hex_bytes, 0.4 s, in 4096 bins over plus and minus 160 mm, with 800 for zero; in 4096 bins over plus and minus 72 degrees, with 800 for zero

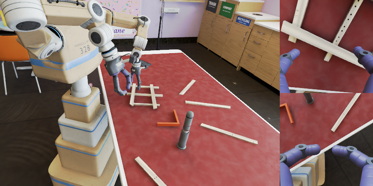R -25 410 617, 41 91 -10, -30 3 -95, 18, tips 0 -18 130, 0 17 131. L 9 686 1133, 1 100 -1, 45 -1 -89, 98, tips 0 57 146, 0 -57 147. Base. Camera 758, 3 56 83, 100 -6 0

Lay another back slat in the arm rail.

800800800800800800DB38008008008008008007C17BD7ED8078098682BD8008117FF800800800800800800
